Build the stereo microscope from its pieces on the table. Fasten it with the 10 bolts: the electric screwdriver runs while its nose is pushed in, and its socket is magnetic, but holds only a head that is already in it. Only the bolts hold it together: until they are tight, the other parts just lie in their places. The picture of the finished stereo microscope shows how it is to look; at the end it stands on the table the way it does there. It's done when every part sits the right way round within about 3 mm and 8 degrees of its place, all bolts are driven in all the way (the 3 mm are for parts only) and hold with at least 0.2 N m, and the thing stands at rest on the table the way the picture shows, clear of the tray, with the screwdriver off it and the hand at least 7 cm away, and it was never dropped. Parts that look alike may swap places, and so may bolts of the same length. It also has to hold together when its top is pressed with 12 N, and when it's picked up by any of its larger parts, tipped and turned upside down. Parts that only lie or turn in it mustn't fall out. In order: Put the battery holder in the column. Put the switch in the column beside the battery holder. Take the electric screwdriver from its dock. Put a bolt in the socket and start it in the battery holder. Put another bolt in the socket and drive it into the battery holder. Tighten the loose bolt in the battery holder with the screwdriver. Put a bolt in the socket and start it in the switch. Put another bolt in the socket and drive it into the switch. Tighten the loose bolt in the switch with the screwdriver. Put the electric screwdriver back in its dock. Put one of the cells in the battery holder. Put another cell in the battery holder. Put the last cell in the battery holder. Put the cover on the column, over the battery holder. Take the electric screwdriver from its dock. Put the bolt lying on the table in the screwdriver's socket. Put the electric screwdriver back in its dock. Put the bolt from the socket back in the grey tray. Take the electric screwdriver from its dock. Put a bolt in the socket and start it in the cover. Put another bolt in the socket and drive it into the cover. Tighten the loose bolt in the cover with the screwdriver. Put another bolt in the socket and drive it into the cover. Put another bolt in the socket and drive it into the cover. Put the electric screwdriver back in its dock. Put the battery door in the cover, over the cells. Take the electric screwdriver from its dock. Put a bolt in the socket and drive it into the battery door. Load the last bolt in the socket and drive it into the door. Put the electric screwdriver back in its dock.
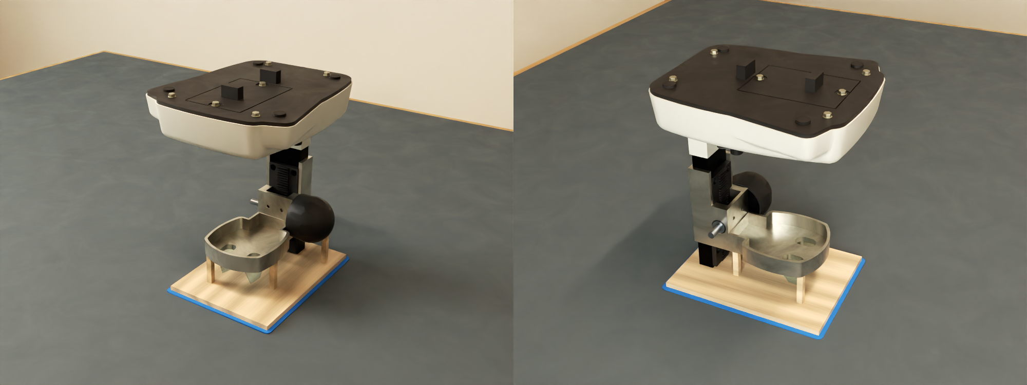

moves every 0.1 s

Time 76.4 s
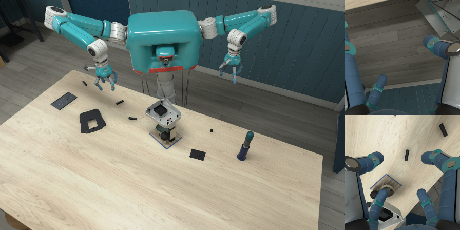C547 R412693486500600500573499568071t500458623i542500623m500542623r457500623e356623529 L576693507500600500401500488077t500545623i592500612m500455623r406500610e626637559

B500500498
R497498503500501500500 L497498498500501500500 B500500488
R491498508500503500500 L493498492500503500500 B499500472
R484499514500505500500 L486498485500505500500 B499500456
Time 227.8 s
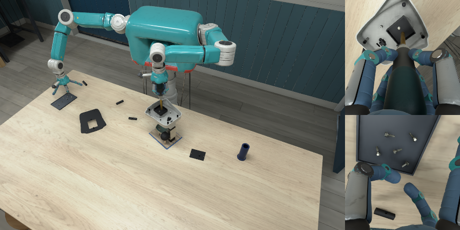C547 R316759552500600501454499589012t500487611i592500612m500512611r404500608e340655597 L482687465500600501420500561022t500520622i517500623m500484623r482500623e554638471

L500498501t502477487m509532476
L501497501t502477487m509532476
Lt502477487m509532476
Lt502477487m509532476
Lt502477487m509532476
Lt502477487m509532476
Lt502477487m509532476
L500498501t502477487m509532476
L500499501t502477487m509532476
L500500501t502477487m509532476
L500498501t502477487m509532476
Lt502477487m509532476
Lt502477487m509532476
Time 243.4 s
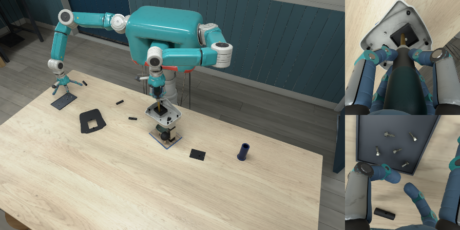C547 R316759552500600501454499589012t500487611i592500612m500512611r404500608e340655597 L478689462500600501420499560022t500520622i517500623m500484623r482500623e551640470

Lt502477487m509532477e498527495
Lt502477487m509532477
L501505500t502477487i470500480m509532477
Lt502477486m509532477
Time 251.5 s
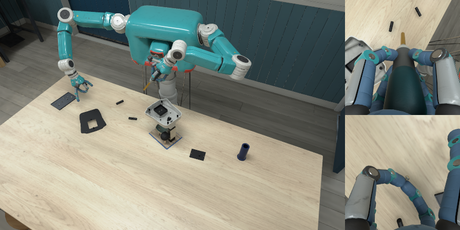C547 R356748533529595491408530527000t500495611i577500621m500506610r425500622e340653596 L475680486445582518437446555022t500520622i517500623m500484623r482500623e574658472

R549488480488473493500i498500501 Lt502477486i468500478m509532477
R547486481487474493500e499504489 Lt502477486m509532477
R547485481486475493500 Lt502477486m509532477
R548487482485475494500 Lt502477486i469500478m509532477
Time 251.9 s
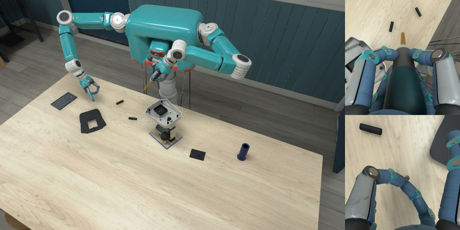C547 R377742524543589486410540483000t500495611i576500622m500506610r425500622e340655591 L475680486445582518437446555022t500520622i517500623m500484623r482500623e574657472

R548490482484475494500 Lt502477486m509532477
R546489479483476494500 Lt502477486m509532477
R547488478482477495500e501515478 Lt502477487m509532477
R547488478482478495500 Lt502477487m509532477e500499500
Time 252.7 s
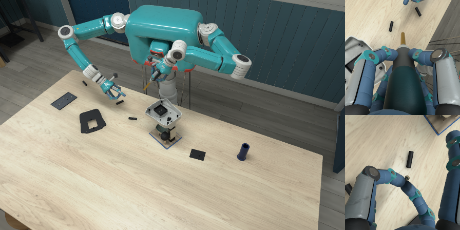C547 R416734507565573479449522417000t500495611i576500622m500506610r425500622e342669573 L475680486445582518437446555022t500520622i517500623m500484623r482500623e574657472

R547488480478481496500 Lt502477486m509532477
R548488480477482497500 Lt502477486m509532477
R545488482478484497500 Lt502477486m509532477
R537490485482487498500 Lt502477486m509532477
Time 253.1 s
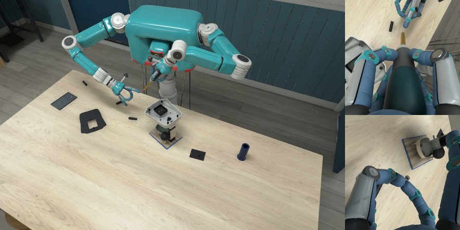C547 R439729497576560476477491403000t500495611i576500622m500506610r425500622e348679562 L475680486445582518437446555022t500520622i517500623m500484623r482500623e574657472

R524494489488492499500 Lt502477486m509532477
R511496495494497499500 Lt502477486m509532477
Lt502477486m509532477
Lt502477486m509532477
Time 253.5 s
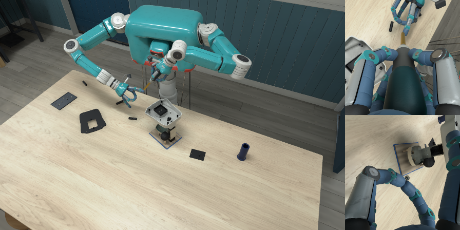C547 R443728495578557475481483403000t500495611i576500622m500506610r425500622e351683558 L475680486445582518437446555022t500520622i517500623m500484623r482500623e574657472

Lt502477486m509532477
Rm500486487 Lt502477486m509532477
Rt500509492m500485486 Lt502477486m509532477
Rt500513488m500480480r499500500 L500497502t502477486m509532477
L498498502t502477486m509532477
Rm500480479 L493505503t502477486m509532477
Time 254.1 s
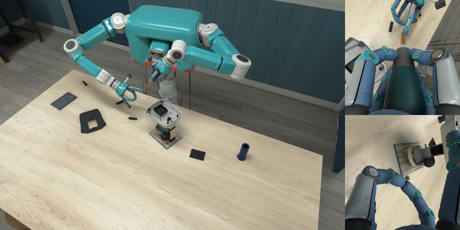C547 R443728495578557475481483403000t500495611i576500622m500506610r424500622e351683558 L474680486445582518437446555022t500520622i517500623m500484623r482500623e574657472

L488514503t502477486m509532477
Rr501500500 L484521505t502477486m509532477
L482524506t502477486m509532477
L484523506t502477486m509532477
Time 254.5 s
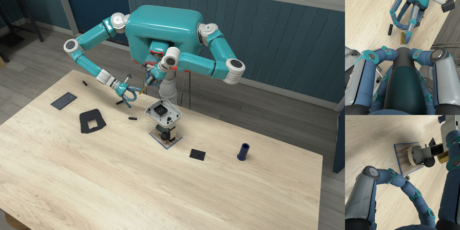C547 R443728495578557475481483403000t500495611i576500622m500506610r425500622e351683558 L468689487445582518437446555022t500520622i517500623m500484623r482500623e568662471

L487518505t502477486m509532477
L491512504t502477487m509532477
L495507504t502477486m509532477
L498501502t502477486m509532477
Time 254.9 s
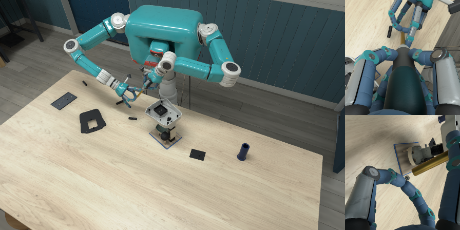C547 R443728495578557475481483403000t500495611i576500622m500506610r425500622e351683558 L464696489446582518437446555022t500520622i517500623m500484623r482500623e564666470

Lt502477486m509532477
L500498501t502477486m509532477
Lt502477486m509532477
Lt502477486m509532477
Lt502477486m509532477
Lt502477486m509532477
Lt502477486m509532477
Lt502477486m509532477
Lt502477486m509532477
Rm500479479 Lt502477486m509532477
Lt502477486m509532477
Lt502477486m509532477
Lt502477486m509532477
Lt502477486i468500477m509532477
Lt502477486m509532477
Lt502477487i469500478m509532477
Lt502477486m509532477
Lt502477487m509532477
Lt502477486i468500477m509532477
Lt502477486m509532477
Lt502477487i468500478m509532477
Lt502477486i469500478m509532477
Rm500479478 L500498500t502477487m509532477
L499499500t502477486m509532477
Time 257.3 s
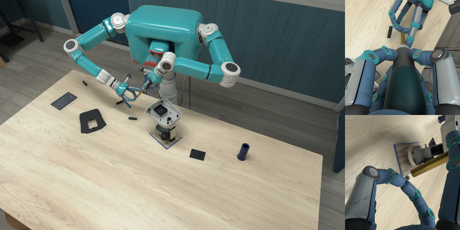C547 R443728495578557475481483403000t500495611i576500622m500506610r425500622e351683558 L463697489445582518437446555022t500520622i517500623m500484623r482500623e563666470

L498500500t502477486i468500477m509532477
L498500501t502477486m509532477
Lt502477486m509532477
L499499502t502477487i469500478m509532477
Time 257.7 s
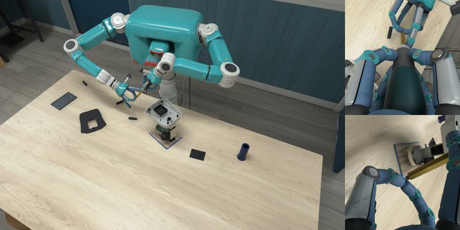C547 R443728495578557475481483403000t500495611i576500622m500506610r425500622e351683558 L462697489445582518437446555022t500520622i517500623m500484623r482500623e563667470

L500499502t502477487m509532477
L500499503502498500500t502477487m509532477
L501499504509486497500t502477486m509532477
R501497501 L501498504517472494500t502477487m509532477
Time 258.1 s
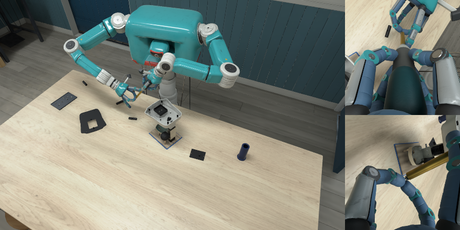C547 R443728495578557475481483403000t500495611i576500622m500506610r425500622e351683558 L462698489445582518432444546022t500520622i517500623m500484623r482500623e562667470

L501498503523464492500t502477486m509532477
Rt500513489 L501498503526460492500t502477487m509532477
L501499503526459492500t502477486m509532477
L500499503526459492500t502477486m509532477
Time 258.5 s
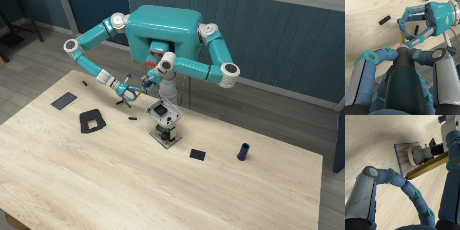C547 R443728495578557475481483403000t500495611i576500622m500506611r425500622e351683558 L463698490444582516418450472022t500520622i517500623m500484623r482500623e563667470

L499498503525462492500t502477486m509532477
L499498503521467494500t502477486m509532477
L499498503512480496500t502477486m509532477
L500498502t502477486m509532477
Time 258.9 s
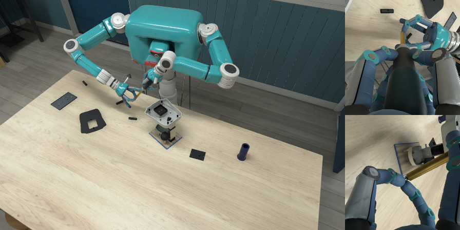C547 R443728495578557475481483403000t500495611i576500622m500506611r425500622e351683558 L463698490445582514434467432022t500520622i518500623m500484623r482500623e562668470

Rt500513488 L500498501501499500500t502477487m509532477
Lt502477487m509532477
Lt502477486m509532477
Lt502477486m509532477
Lt502477486m509532477
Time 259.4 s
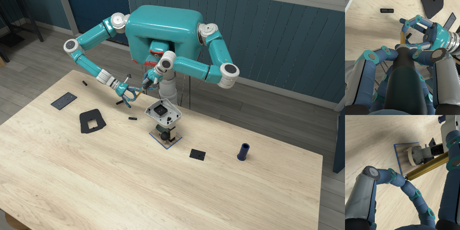C547 R443728495578557475481483403000t500495611i576500622m500506611r425500622e351683558 L463698490444582514435468432022t500520622i518500623m500484623r482500623e562668470

L500499501496507501500t502477486m509532477
L500499501489516503500t502477486m509532477
L500499501484524505500t502477487m509532477
L500499501481529506500t502477486m509532477
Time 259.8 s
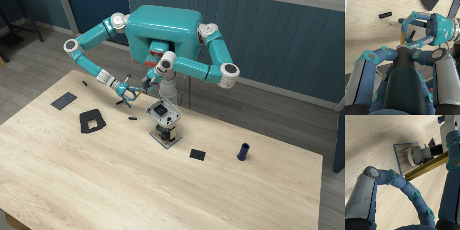C547 R443728495578557475481483403000t500497609i576500622m500504609r425500622e351683558 L463698490444582515422454458022t500520622i518500623m500484623r482500623e563668470

R500499501t500513489m500482483 L501498500480530505500t502477487m509532477
L501498500482527505500t502477487m509532477
L500498500488518504500t502477487m509532477
L500498500495508502500t502477487m509532477
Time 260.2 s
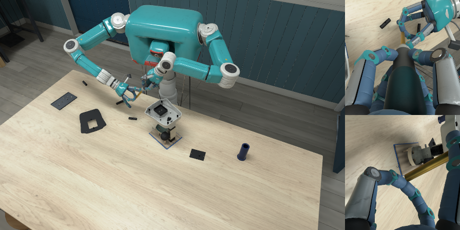C547 R443728495578557475481483403000t500498610i576500622m500505609r425500622e351683558 L463698490444582515417444496022t500520622i517500623m500484623r482500623e563668470

Rm500481482 Lt502477487m509532477
L501497501t502477486m509532477
Lt502477486m509532477
Lt502477487m509532477
Lt502477487m509532477
Lt502477487m509532477
Lt502477487m509532477
Lt502477487m509532477
Lt502477487m509532477
Lt502477487m509532477
Lt502477487m509532477
Lt502477487m509532477
Lt502477487m509532477
Lt502477487m509532477
Lt502477487m509532477
Rm500481483 Lt502477487m509532477
Rt500507492i504500498m500487488r494500498 Lt502477487m509532477
Rt500498498i509500495m500498497r489500494 Lt502477487m509532477
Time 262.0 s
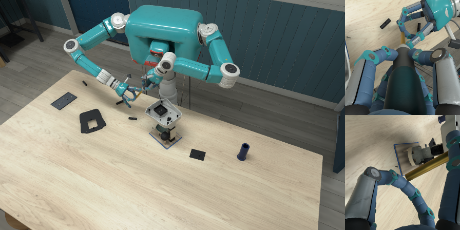C547 R443728495578557475481483403000t500498610i576500622m500505610r424500621e351683558 L463698490444582515417444497022t500520622i517500623m500484623r482500623e563668470

Rt500491501i517500489m500507501r485500491 Lt502477487m509532477
Rt500491502m500508502r486500490 Lt502477486i468500477m509532477
Ri511500492 Lt502477486m509532477
Ri507500495r493500495 Lt502477487m509532477
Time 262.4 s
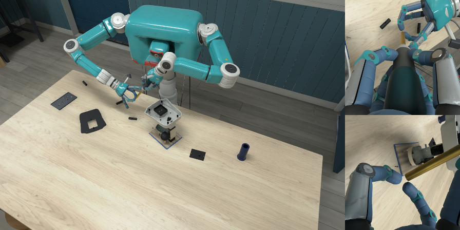C547 R443728495578557475481483403009t500488611i592500612m500511610r408500612e351683558 L463698490444582515417444497022t500520622i517500623m500484623r482500623e563668470

Rt500499500 Lt502477487i469500478m509532477
Rr497500498 L500497501t502477487m509532477
R500498501i501500499m500501500 Lt502477487m509532477
R499497501 L502495501t502477486i468500477m509532477
